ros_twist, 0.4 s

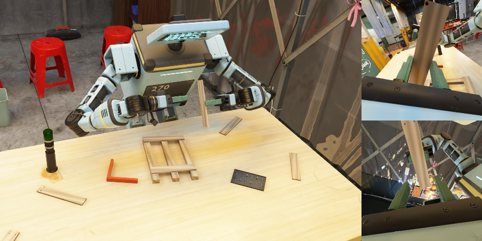R 432 -94 332, 1 100 0, -86 1 -50, 54. L 452 11 300, 0 -100 0, -87 0 -50, 38. Base. Camera 1722 -780 1150, -74 40 -54, 42 90 9

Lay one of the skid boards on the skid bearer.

right_twist: {linear: {x: -0.001, y: 0.098, z: 0.006}, angular: {x: 0.00, y: 0.00, z: 0.00}}
right_gripper: {position: 0.052}
left_twist: {linear: {x: 0.000, y: 0.000, z: 0.000}, angular: {x: 0.00, y: 0.00, z: 0.00}}
left_gripper: {position: 0.028}
cmd_vel: {linear: {x: 0.000, y: 0.000}, angular: {z: 0.000}}
